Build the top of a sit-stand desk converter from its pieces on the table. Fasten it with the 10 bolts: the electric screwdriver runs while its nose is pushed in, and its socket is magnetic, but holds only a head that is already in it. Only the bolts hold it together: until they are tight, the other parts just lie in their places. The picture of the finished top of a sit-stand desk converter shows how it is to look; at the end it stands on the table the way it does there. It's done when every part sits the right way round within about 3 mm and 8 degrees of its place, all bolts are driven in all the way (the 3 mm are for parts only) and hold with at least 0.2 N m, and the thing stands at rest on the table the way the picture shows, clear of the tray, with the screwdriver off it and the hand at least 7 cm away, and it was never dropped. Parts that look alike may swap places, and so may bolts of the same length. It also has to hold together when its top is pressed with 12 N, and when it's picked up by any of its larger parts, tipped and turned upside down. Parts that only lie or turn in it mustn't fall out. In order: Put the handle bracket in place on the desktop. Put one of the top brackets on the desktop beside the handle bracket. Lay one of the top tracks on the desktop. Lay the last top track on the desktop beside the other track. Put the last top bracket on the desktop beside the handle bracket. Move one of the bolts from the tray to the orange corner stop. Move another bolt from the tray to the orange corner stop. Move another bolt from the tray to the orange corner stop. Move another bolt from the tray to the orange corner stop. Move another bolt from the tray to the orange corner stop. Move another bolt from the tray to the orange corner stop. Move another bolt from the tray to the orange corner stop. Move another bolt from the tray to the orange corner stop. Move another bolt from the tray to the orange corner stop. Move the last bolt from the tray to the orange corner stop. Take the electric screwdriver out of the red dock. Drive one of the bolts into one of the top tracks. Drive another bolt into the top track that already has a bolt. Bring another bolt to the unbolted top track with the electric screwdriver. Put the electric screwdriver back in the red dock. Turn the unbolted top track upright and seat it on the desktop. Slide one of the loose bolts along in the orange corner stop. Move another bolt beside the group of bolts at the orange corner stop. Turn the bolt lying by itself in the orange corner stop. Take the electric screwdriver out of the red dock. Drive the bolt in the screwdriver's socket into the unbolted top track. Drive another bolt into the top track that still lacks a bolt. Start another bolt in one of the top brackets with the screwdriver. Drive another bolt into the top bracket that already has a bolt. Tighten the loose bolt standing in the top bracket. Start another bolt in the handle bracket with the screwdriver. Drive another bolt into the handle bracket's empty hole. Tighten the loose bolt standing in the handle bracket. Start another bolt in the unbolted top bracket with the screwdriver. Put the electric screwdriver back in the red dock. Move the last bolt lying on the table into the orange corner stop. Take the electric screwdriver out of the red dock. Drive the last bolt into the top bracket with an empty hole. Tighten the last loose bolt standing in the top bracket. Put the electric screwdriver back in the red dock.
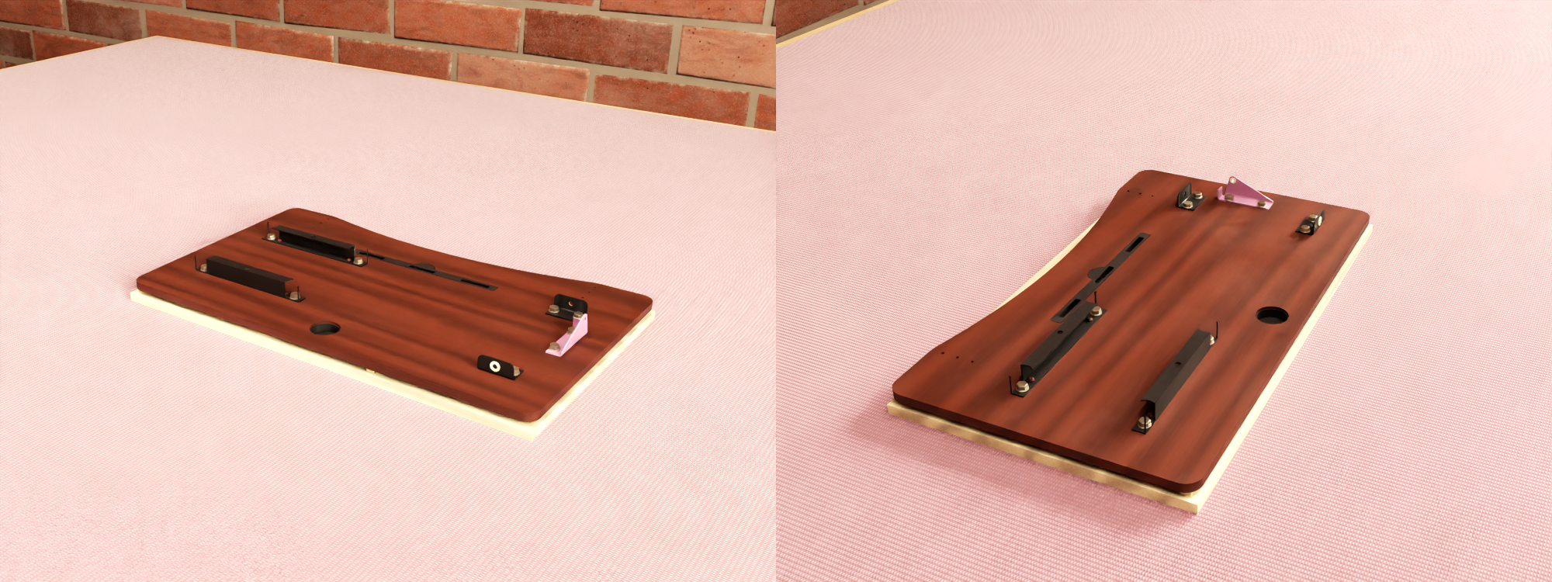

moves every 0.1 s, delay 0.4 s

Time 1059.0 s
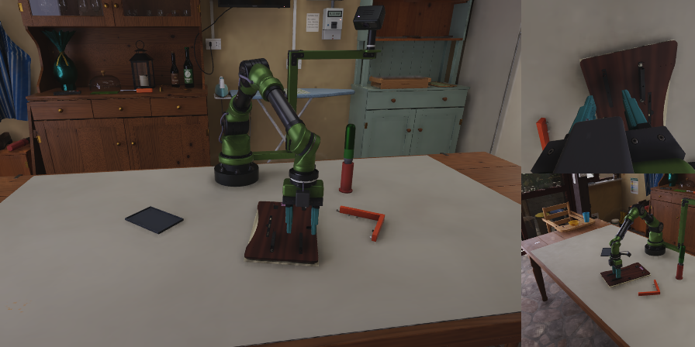C521 R525616442500600499401500514050e496525506

hold
hold
hold
hold
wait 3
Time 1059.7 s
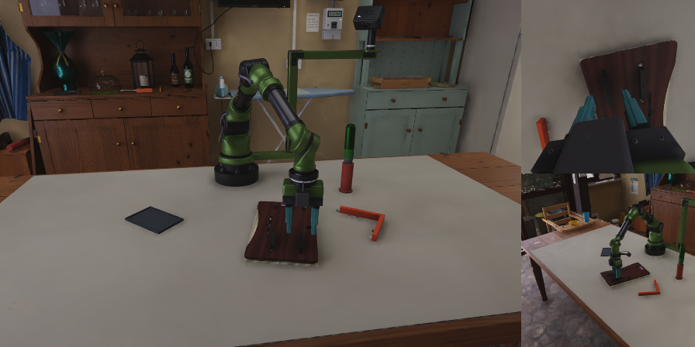C521 R525616442500600499401500514050e496525506

hold
hold
hold
hold
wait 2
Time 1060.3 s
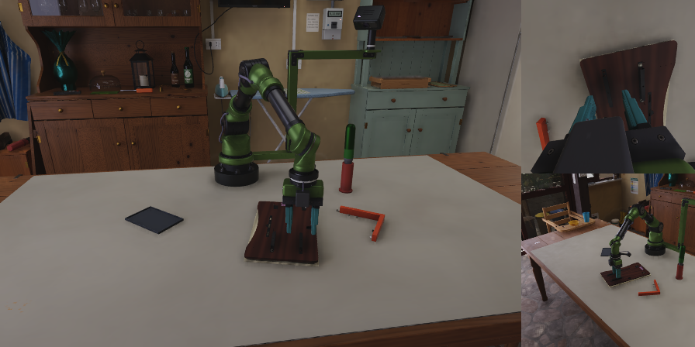C521 R525616442500600499401500514050e496525506

hold
hold
hold
hold
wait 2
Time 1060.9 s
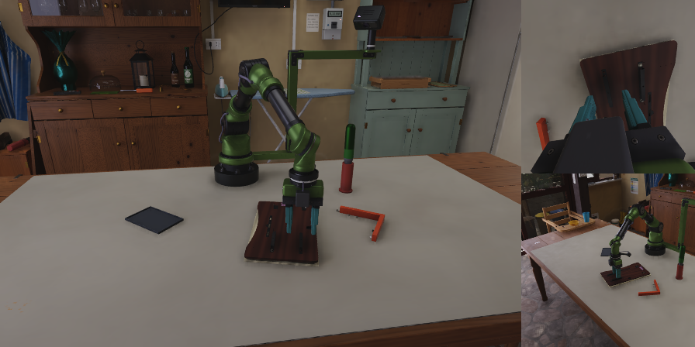C521 R525616442500600499401500514050e496525506

hold
hold
hold
hold
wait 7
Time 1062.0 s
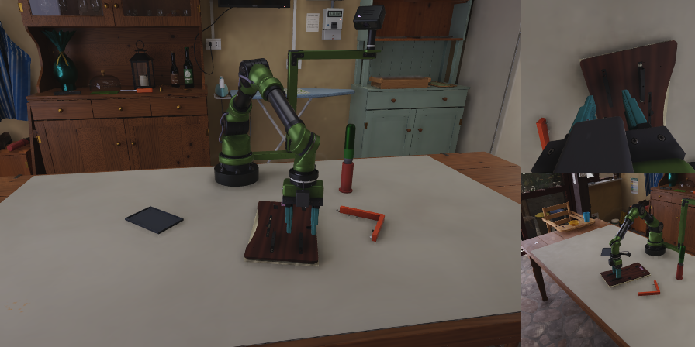C521 R525616442500600499401500514050e496525506

hold
hold
hold
hold
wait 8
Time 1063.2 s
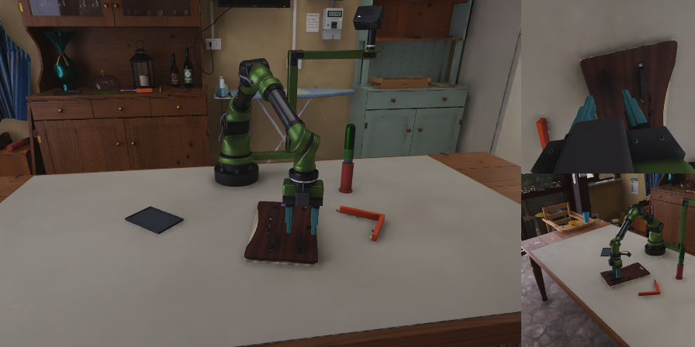C521 R525616442500600499401500514050e496525506

hold
hold
hold
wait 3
R504499500
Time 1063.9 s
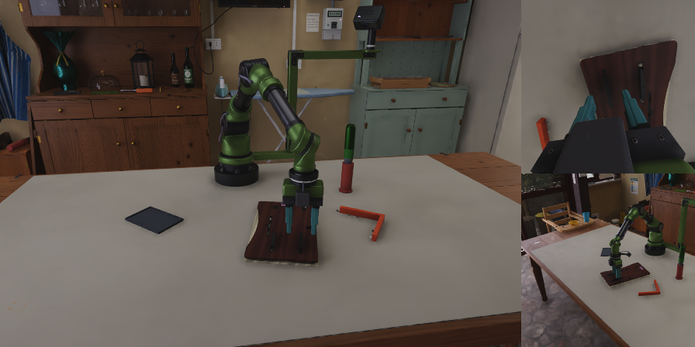C521 R525616442500600499401500514050e496525506

R509497500500500500461
R517497502
R526498503500501501500
R535499504500502501500
R540500504500502500500
R544501505500502499500
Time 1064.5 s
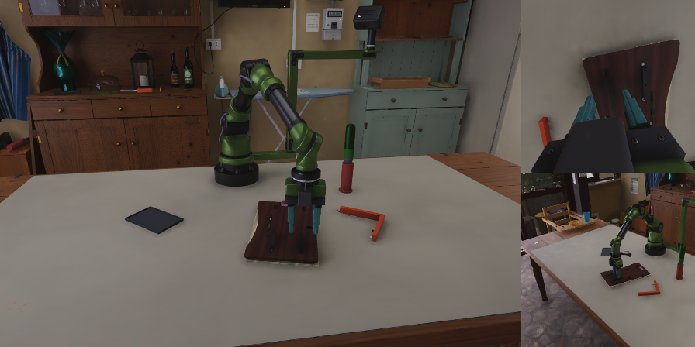C521 R527615442500600499401500514050e497525506

R547501505500502500500
R547503505499502500500
R546506504499502500500
R540508503
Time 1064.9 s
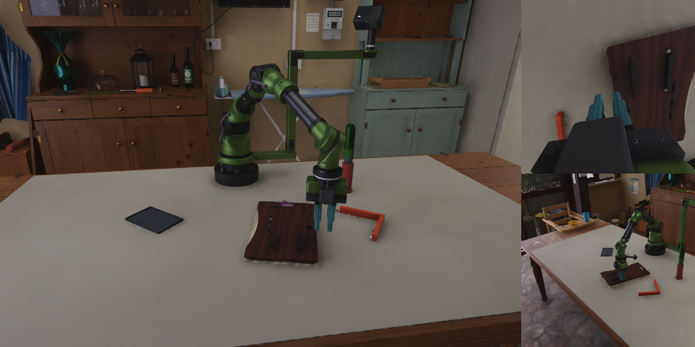C521 R542615443500600500401500516013e505530506

R531510503500501499500
R522511502500501499500
R513510502
R506507501
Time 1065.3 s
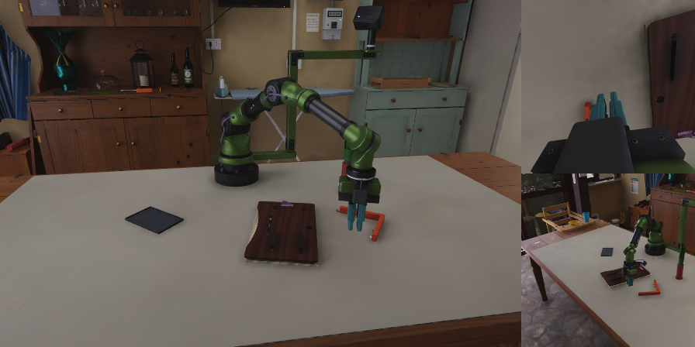C521 R562616445499600499402499519011e517540506

R502503500
hold
hold
hold
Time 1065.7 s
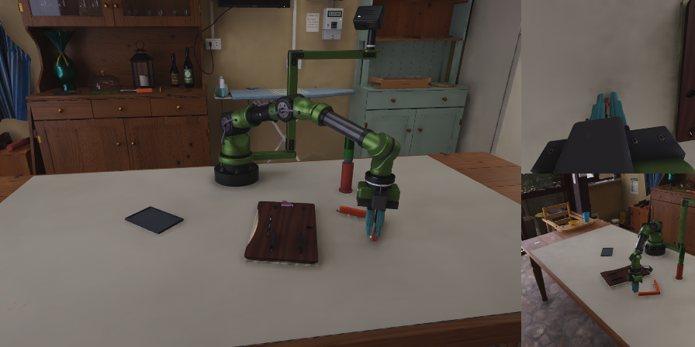C521 R572621446500600499402500520011e523550505

hold
hold
hold
hold
hold
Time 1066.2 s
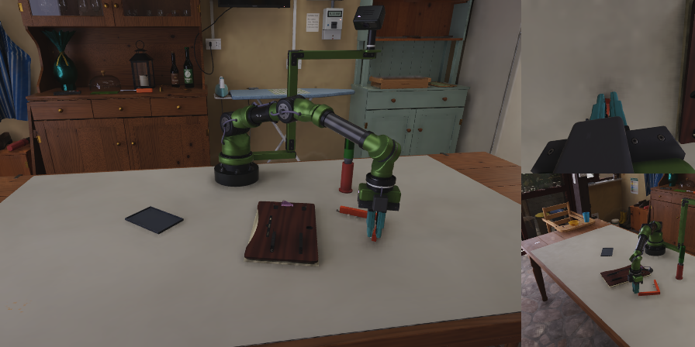C521 R573621446500600499402500520011e524551505

hold
hold
hold
hold
hold
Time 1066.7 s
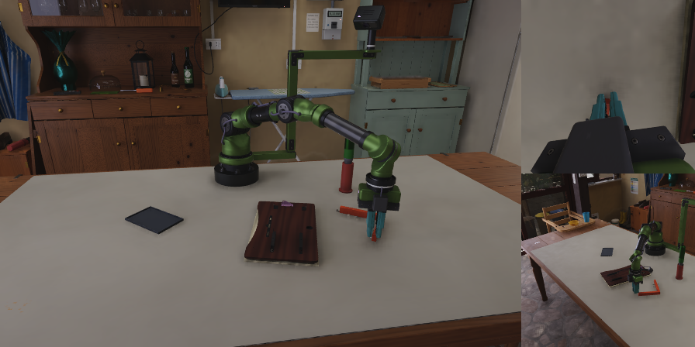C521 R573621446500600499402500520011e524551505

hold
hold
hold
hold
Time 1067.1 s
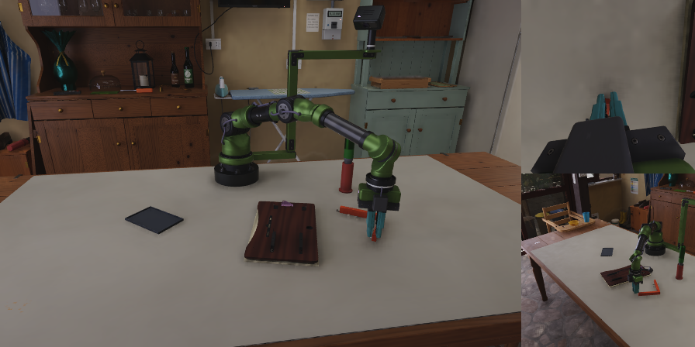C521 R573621446500600499402500520011e524551505

hold
hold
hold
hold
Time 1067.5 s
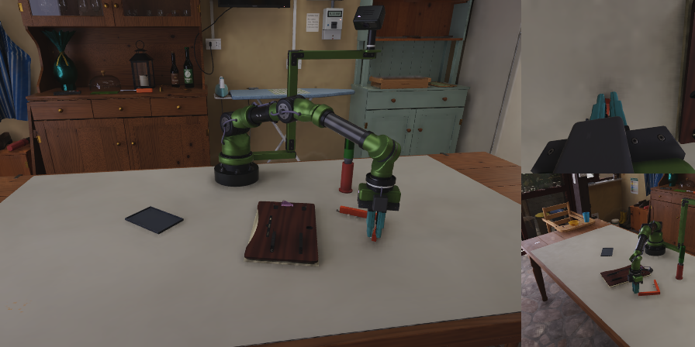C521 R573621446500600499402500520011e524551505

hold
hold
hold
hold
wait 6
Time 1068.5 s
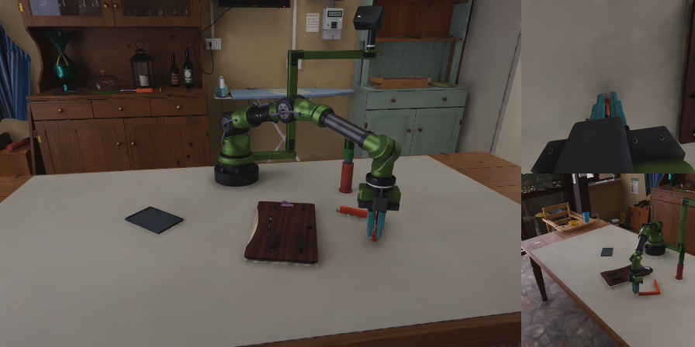C521 R573621446500600499402500520011e524551505

hold
hold
hold
hold
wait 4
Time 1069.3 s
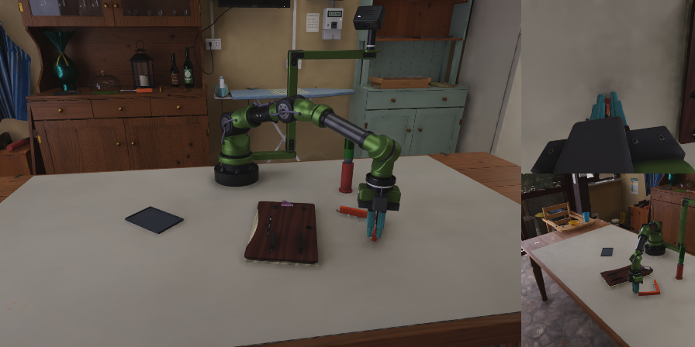C521 R573621446500600499402500520011e524551505

hold
hold
hold
hold
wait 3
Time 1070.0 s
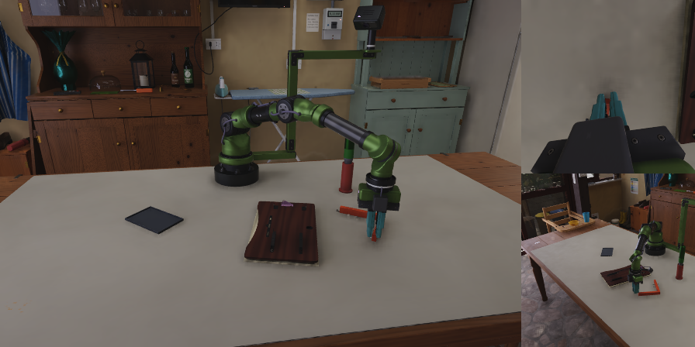C521 R573621446500600499402500520011e524551505

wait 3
R500499500500499500500
R500499501500497500500
R501498502500494500500
R501499502500492500500
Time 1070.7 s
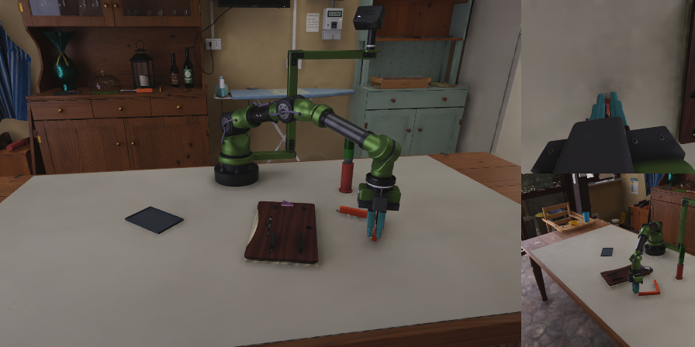C521 R573621446500600499402500520011e524551505

R502499502500488500505
R502499502500485500500
R502499503500484500500
R502499503500483500500
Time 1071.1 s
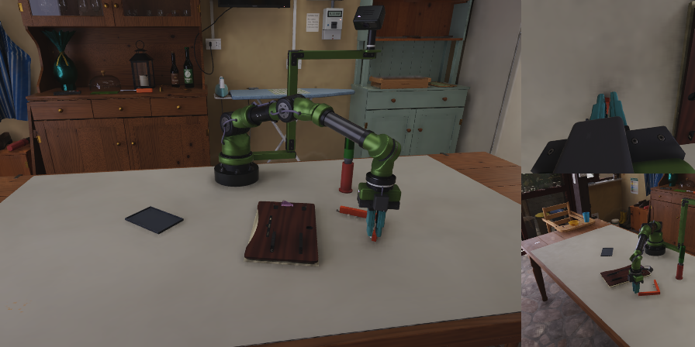C521 R573621447500600499401500514011e523550505

R502499503500483500500
R502500503500483500500
R502500503500483500500
R502500503500483500500
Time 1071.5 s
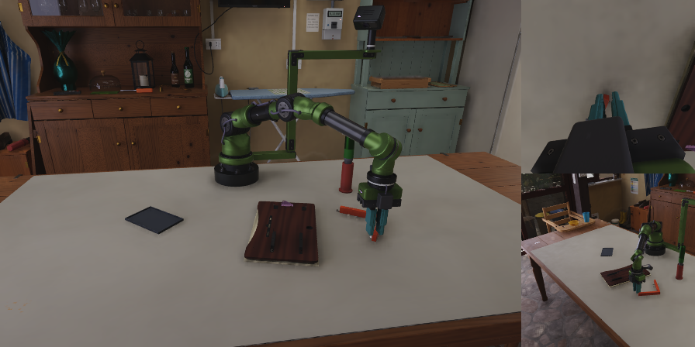C521 R574620448500600499400500491016e523549506

R502500503500483500500
R502500504500483500500
R502499504500482500500
R502499503500482500500
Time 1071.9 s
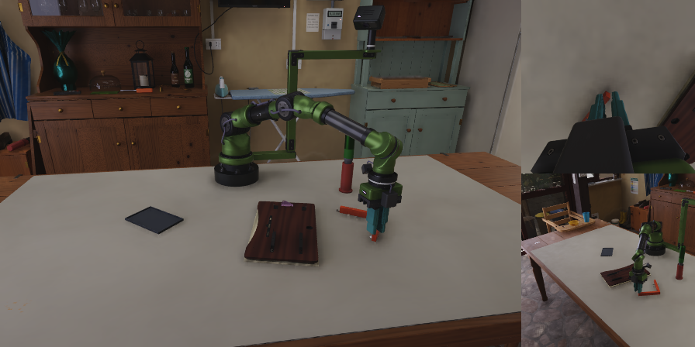C521 R575620449500600499406500465016e523549506

R502499503500483500500
R502500504500483500500
R501500504500483500500
R501500503500484500500
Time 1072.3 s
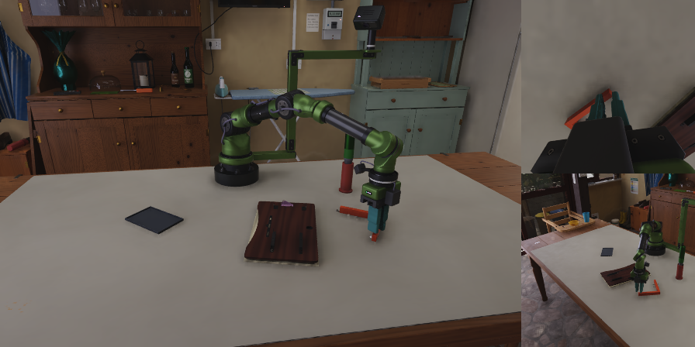C521 R576620451500600499419500441016e523547506

R501500502500486500500
R502500502500488500500
R501500502500491500500
R501500502500494500500
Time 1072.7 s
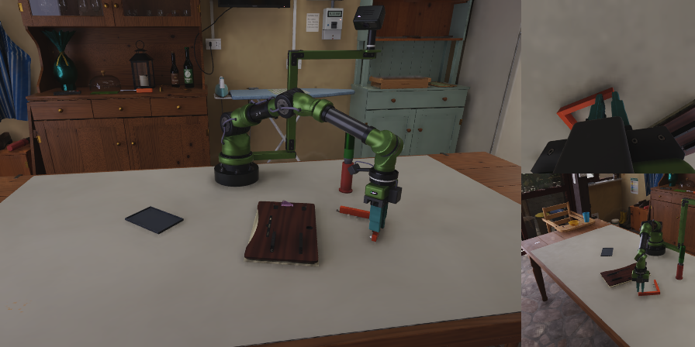C521 R577620452500600499437500422016e523546506

R500500501500496500500
R500500500
hold
hold
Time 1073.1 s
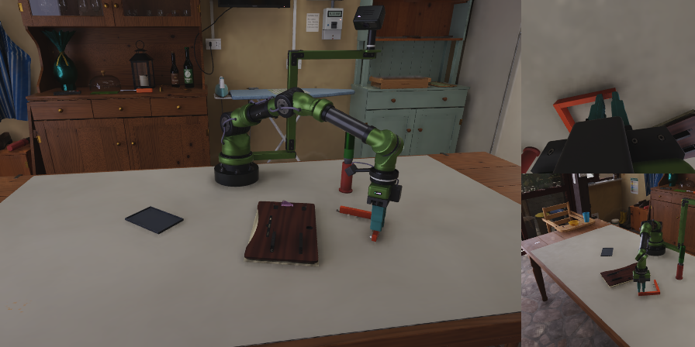C521 R577620453500600499451500413016e522546506

hold
hold
hold
hold
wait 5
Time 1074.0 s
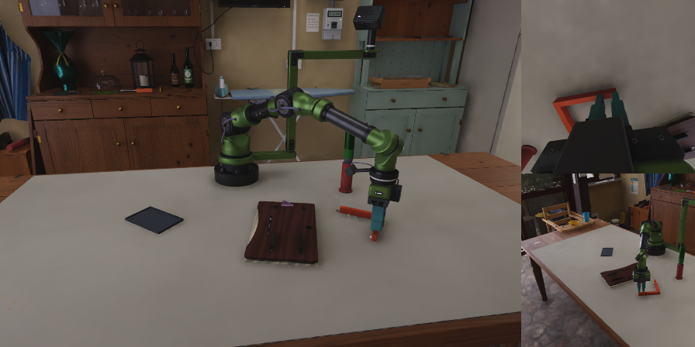C521 R577620453500600499453500412016e522546506

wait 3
R497500502
R492500504
R489500505
R488501506
R491505505
R495511503
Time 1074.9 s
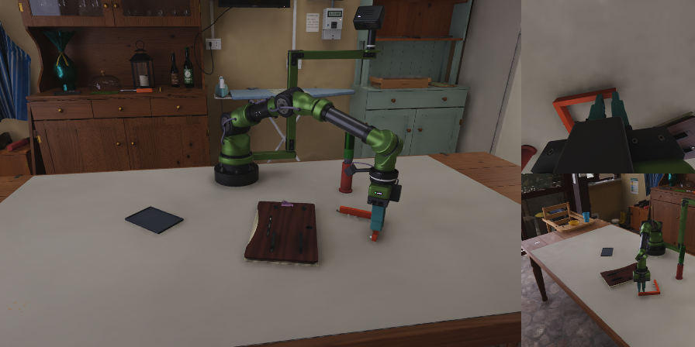C521 R577620453500600499453500412016e522545506

R498514501
R499513500
R500511500
R500508499
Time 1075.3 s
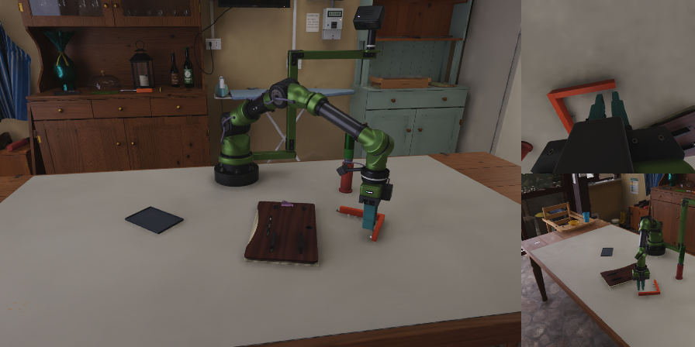C521 R572621456501600499453500412016e518539507

R501505499
R502503499
R502502499
R501501500500500500493
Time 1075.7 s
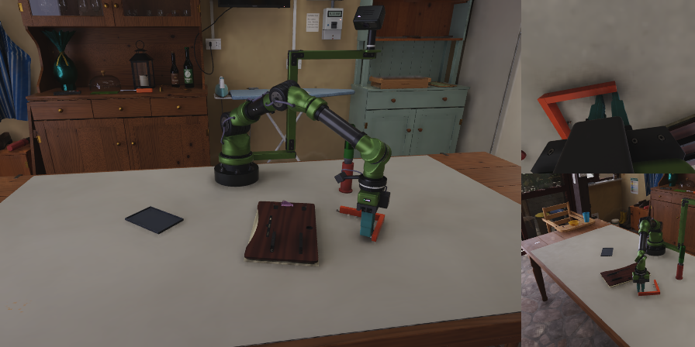C521 R572627456500600499453500412016e518541506

R500500500
hold
hold
hold
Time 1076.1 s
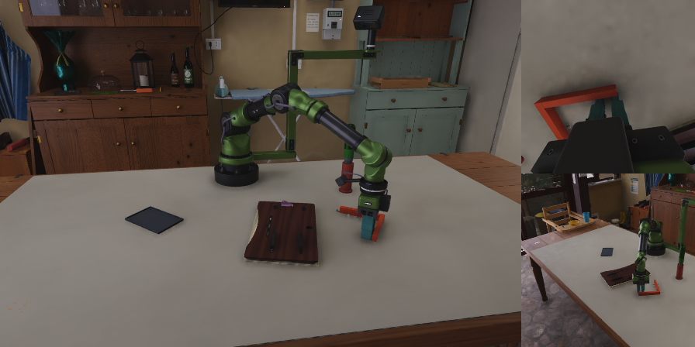C521 R572628456500600499453500412016e519543506

hold
hold
hold
hold
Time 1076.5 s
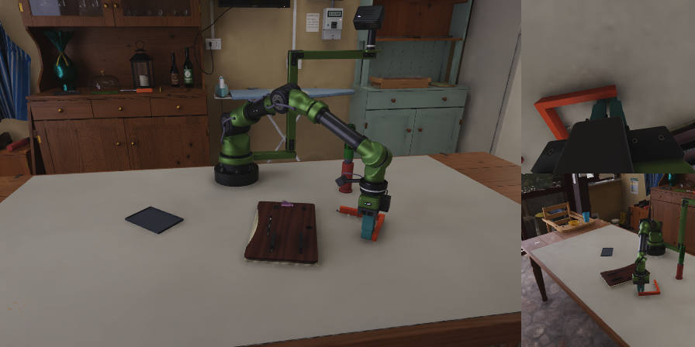C521 R572628456500600499453500412011e519543506

Re504499503
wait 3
R499499500
R498498501
R496497502
R493498504
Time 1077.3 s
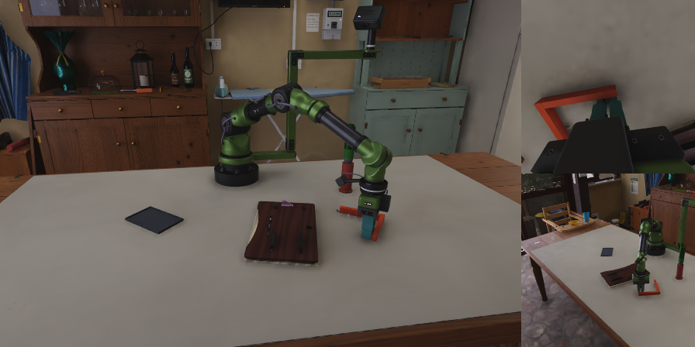C521 R572628456500600499453500412011e520543506

R491499505
R490500506
R491501505
R494503503
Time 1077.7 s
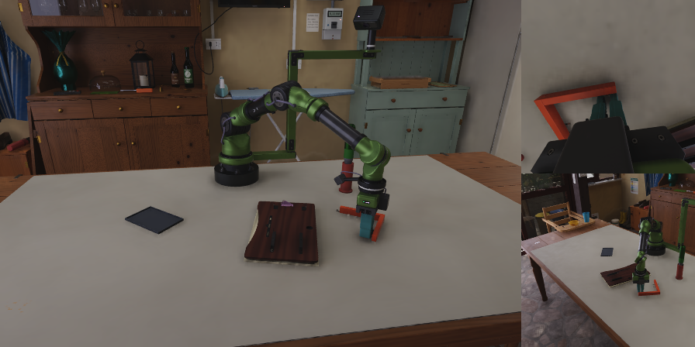C521 R571627456500600499453500412011e519541507

R496503502
hold
R500500500500500500504
hold
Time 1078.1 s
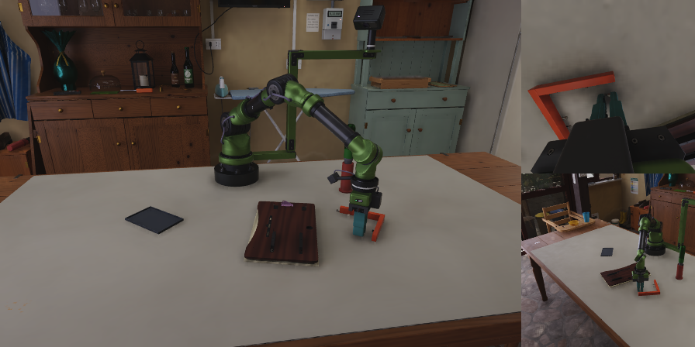C521 R567628458501600499453500412011e517537508

hold
hold
hold
hold
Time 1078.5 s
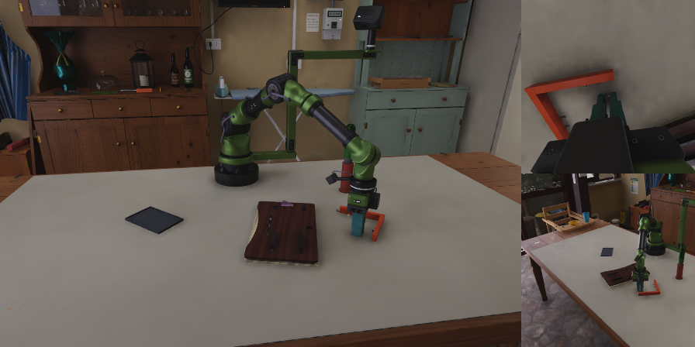C521 R566628459501600499453500412011e516536508

hold
hold
hold
hold
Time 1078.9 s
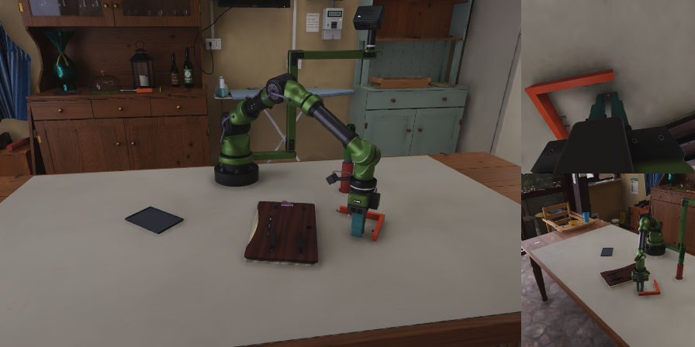C521 R566628459501600499453500412015e516536508

hold
Re504499503
hold
hold
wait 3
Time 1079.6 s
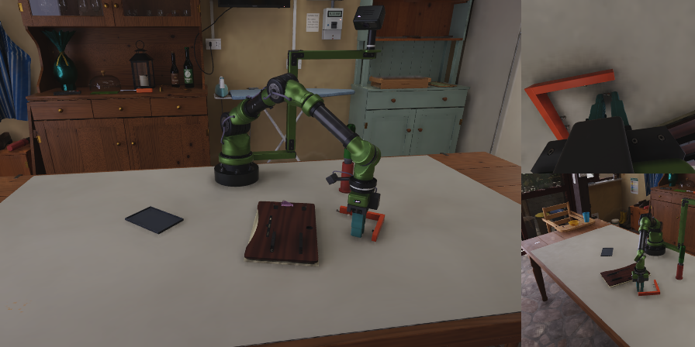C521 R567628459501600499453500412015e517536508

hold
hold
hold
hold
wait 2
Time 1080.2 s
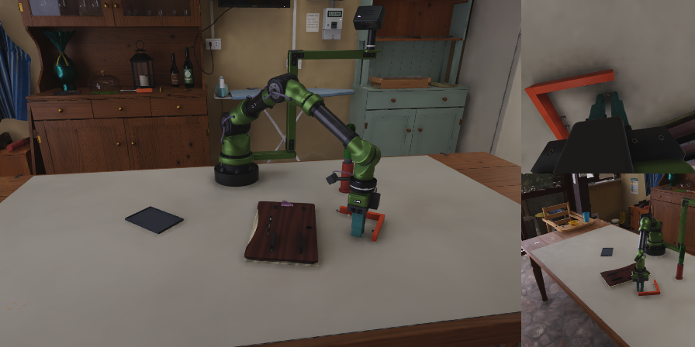C521 R566628459501600499453500412015e517536508

hold
hold
hold
hold
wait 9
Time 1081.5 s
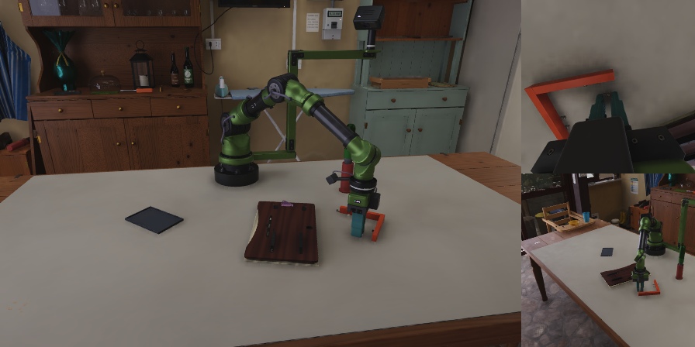C521 R566628459501600499453500412015e517536508

hold
hold
hold
hold
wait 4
